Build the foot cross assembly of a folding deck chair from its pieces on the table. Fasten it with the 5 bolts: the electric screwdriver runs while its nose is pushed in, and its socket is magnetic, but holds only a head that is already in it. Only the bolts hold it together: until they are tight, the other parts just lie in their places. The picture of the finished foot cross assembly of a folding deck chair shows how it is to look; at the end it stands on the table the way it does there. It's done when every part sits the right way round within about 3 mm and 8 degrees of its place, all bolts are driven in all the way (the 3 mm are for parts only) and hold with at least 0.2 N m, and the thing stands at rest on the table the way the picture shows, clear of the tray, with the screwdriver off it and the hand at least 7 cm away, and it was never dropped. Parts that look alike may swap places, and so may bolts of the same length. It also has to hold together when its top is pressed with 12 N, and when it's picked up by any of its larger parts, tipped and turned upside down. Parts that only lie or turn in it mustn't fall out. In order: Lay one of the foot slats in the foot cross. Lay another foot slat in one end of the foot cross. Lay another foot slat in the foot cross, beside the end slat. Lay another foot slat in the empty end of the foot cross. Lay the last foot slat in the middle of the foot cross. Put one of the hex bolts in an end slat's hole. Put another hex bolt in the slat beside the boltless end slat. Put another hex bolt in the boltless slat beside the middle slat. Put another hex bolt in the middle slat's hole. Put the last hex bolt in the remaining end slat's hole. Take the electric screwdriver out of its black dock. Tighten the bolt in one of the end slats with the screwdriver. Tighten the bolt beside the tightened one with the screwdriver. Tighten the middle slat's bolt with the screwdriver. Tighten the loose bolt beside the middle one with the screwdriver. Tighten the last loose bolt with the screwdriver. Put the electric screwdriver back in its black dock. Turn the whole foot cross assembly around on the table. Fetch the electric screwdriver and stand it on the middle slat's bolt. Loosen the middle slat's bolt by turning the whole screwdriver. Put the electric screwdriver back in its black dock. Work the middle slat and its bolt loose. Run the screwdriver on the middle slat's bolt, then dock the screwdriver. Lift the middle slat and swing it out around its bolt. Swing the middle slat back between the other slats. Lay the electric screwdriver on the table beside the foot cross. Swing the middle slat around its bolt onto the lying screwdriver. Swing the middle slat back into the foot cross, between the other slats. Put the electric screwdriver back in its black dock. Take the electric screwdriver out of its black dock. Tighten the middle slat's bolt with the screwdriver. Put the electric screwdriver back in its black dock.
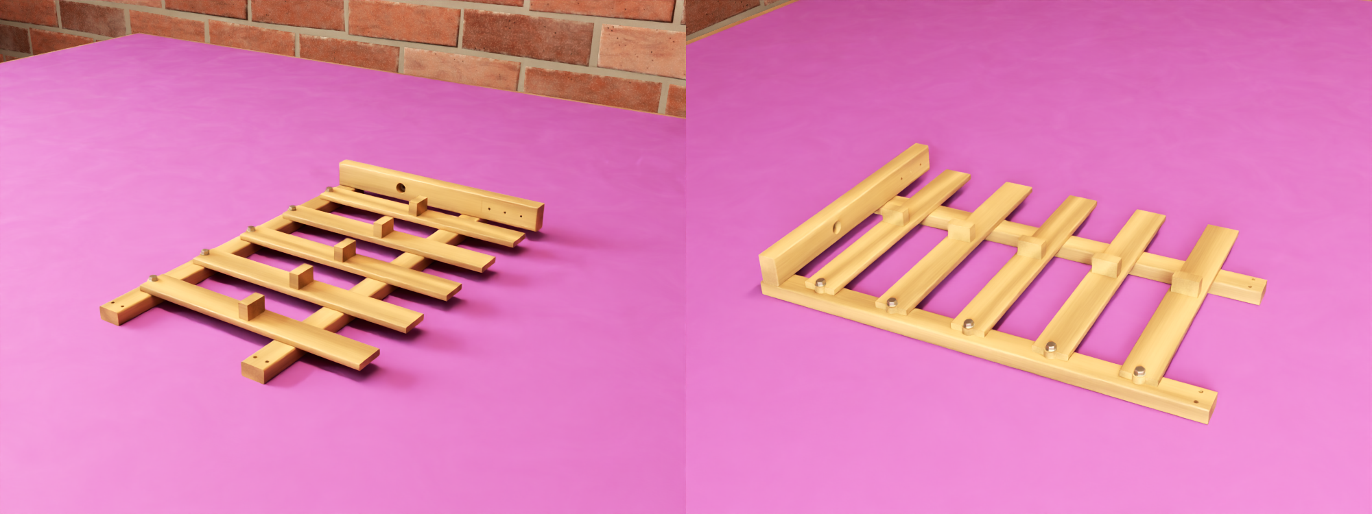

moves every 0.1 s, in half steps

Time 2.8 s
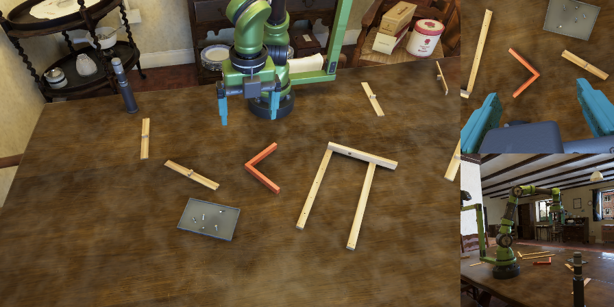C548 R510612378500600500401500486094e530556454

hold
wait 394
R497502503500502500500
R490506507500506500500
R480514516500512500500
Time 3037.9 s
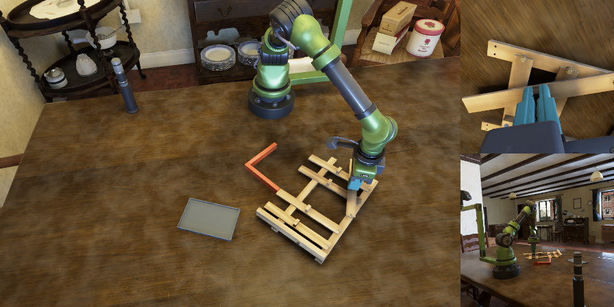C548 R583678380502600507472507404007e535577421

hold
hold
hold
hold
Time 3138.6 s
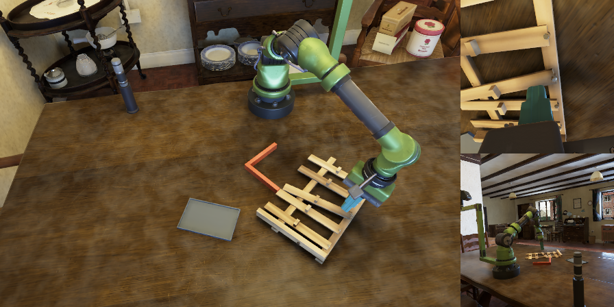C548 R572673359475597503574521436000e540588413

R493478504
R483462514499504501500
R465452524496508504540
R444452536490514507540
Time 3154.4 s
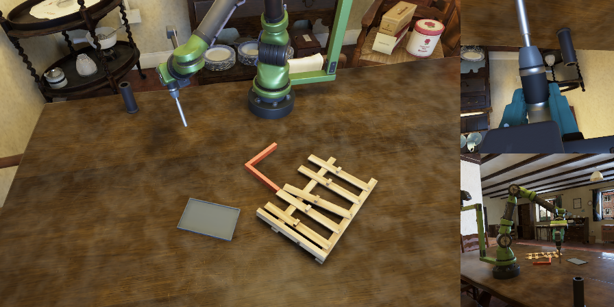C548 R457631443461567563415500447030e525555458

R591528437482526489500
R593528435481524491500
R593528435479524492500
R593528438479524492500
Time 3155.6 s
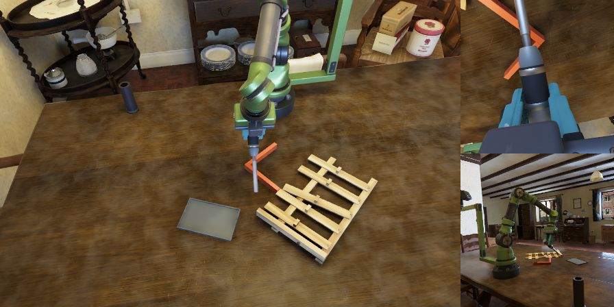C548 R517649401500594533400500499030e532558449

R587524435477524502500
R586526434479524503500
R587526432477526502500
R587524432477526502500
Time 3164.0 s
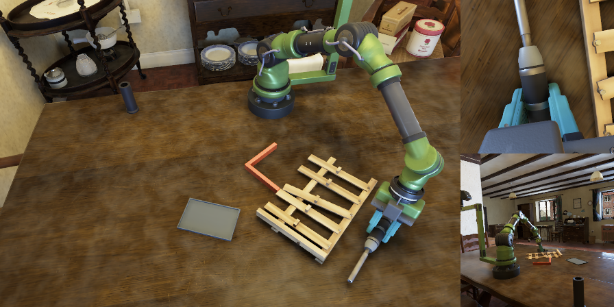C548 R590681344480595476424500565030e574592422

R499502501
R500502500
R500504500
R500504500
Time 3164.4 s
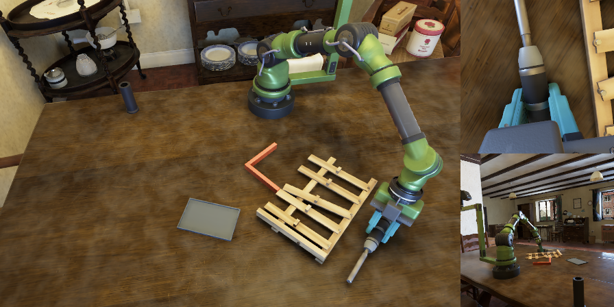C548 R590682345480595476424500565030e574592422

R500506500
R500504500
hold
R500500500
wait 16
R500500500500500500507
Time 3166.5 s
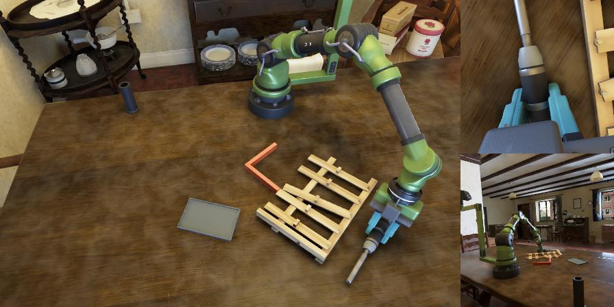C548 R590683345480595476424500565030e575593422

hold
R500500500500500500514
hold
R500500500500500500491
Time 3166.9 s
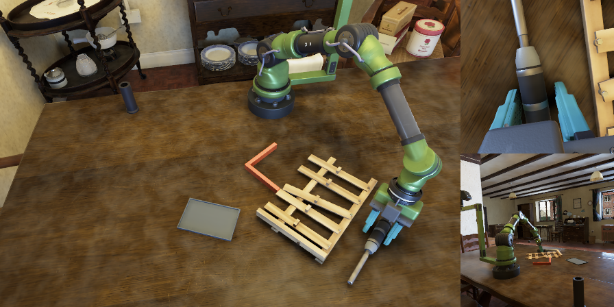C548 R590683345480595476424500565044e575593422

hold
hold
hold
hold
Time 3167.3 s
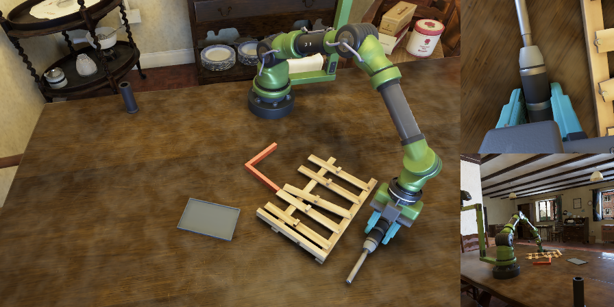C548 R590683344480595476424500565034e575593422

hold
R500500500500500500505
hold
hold
hold
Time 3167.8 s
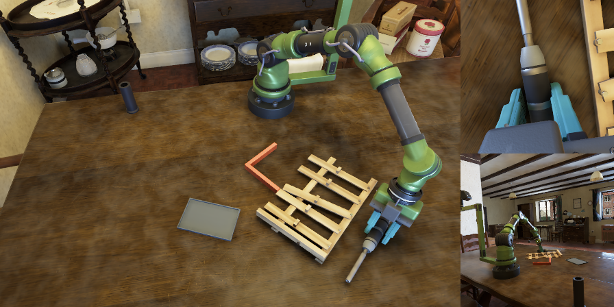C548 R590683345480595476424500565038e575593422

hold
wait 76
R500500500500500500507
hold
hold
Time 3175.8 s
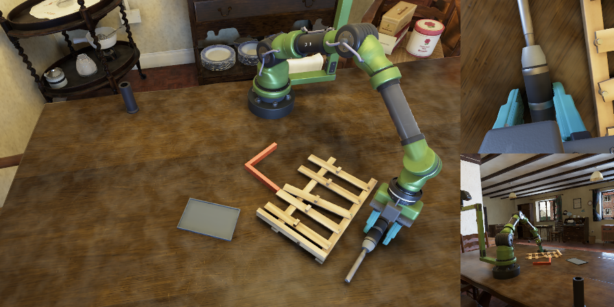C548 R590683344480595476424500565039e575593422

hold
hold
hold
R500500500500500500508
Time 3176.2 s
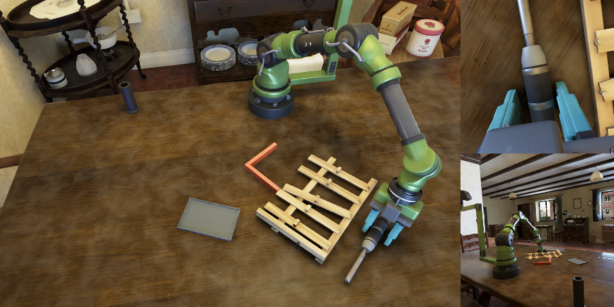C548 R590683344480595476424500565052e575593422

hold
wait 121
R500498500
R500492500
R500482500
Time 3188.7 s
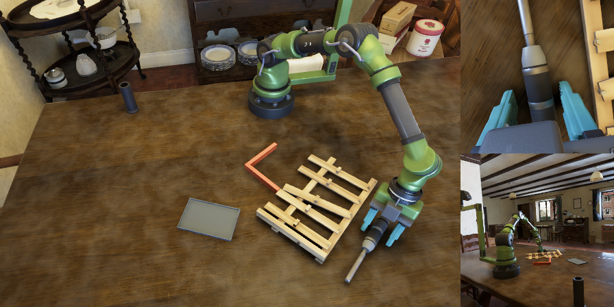C548 R590682345480595476424500565054e575592422

R500466500
R501456501
R500462500500498500500
R499474501500494500472
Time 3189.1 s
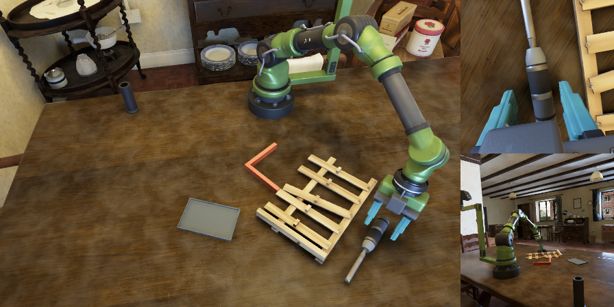C548 R590674345480595476423500564054e573589424

R494488503501488499500
R493496504501480499500
R493498507501472499500
R491500508501466499500
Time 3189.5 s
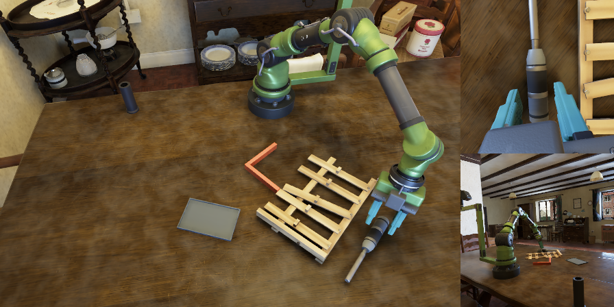C548 R589672346485595474415500552035e570584425

R488502508504464499500
R490500510504464499500
R490500510504462499500
R488500508503462500500
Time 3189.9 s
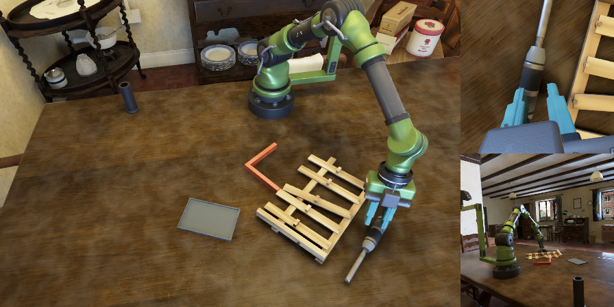C548 R586672348493596474403500526026e563580426

R488500508503464500500
R490500510504464499500
R488500511504464499500
R488500511503464500500
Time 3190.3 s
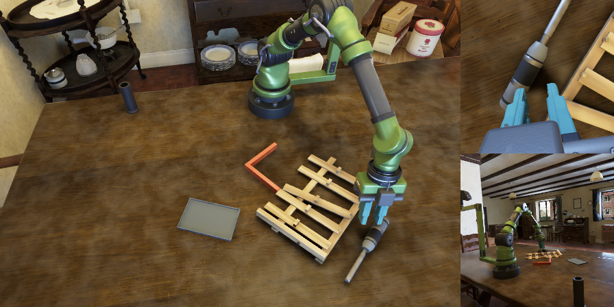C548 R584672350501597475400500498026e556577425

R490500510504462502500
R487500509504462502500
R487500509504464502500
R490500510504464502500
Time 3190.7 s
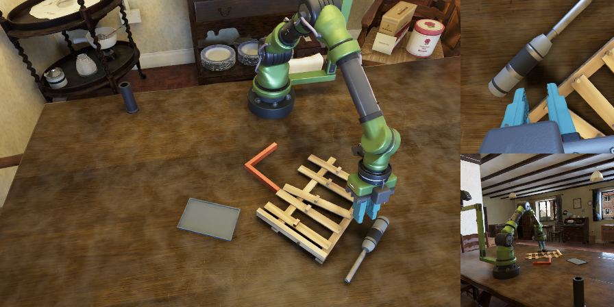C548 R581672352507598479405500470026e550575424

R488500511504464502500
R488500511503464500500
R488500511503462500500
R488500511503462503500
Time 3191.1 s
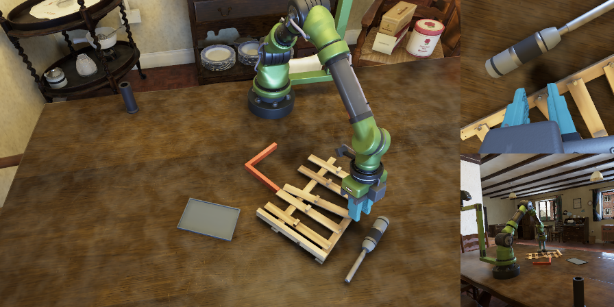C548 R579672354512598484417501444026e544575424

R488500511503464503500
R487500509503464503500
R485500511503464503500
R487500512503464503500
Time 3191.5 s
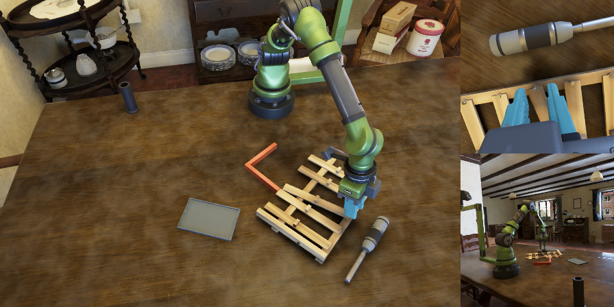C548 R576672357513599489436500423026e539575423

R487500512503462503500
R488500511503462503500
R487502509501464504500
R484502509501464504500
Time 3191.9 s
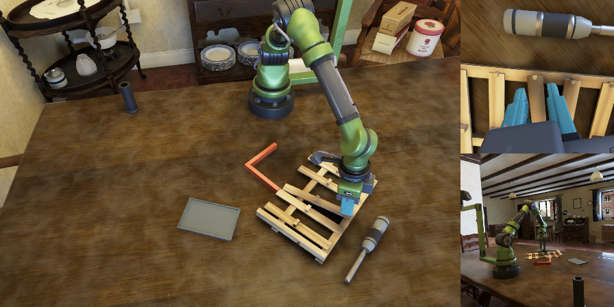C548 R573672359513599495461500408026e536576422

R485500511501462504500
R484498509501464504500e480504496
R487498509500464503500
R487498509500464503500
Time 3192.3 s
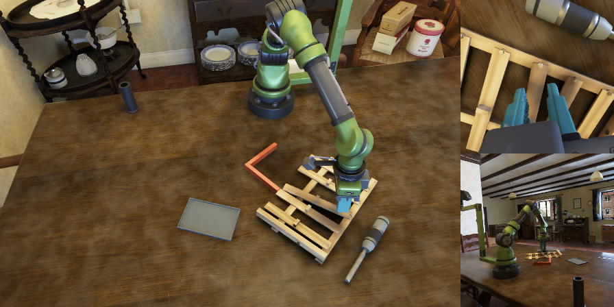C548 R570672361511599499489500401026e532576422

R487500509501464504500
R484500509501462504500
R484500509498462504500
R485498511498464504500
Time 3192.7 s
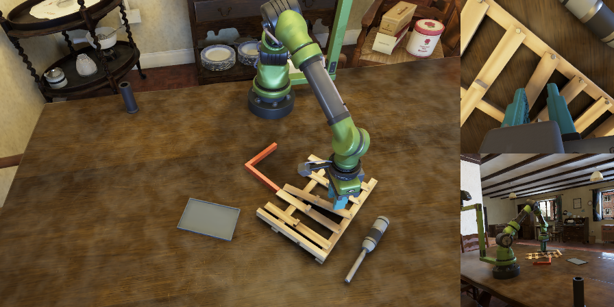C548 R567672363509600502514500401026e530576422

R484500509500464503500
R484502509500464503500
R487500509498464504500
R486498508498464504500
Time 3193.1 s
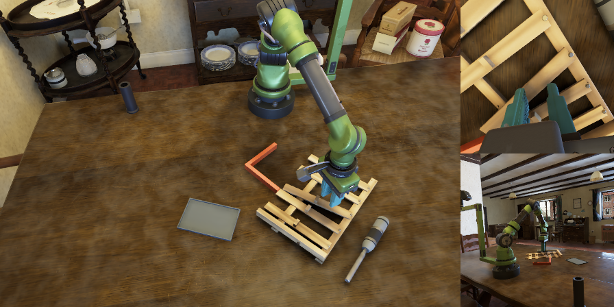C548 R563672366505600503544500410026e528575423

R486500508498462504500
R487500509497462503500
R487500509497464503500
R486500508498464504500
